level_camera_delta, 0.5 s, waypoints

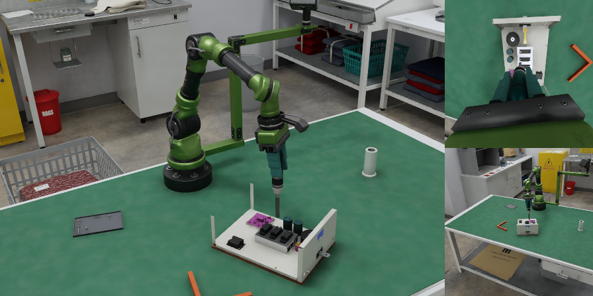R 122 662 1152, 14 99 -6, -45 1 -89, 30. Camera 905, -2 46 89, 100 4 0

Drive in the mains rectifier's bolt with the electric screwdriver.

R505510500500500500470
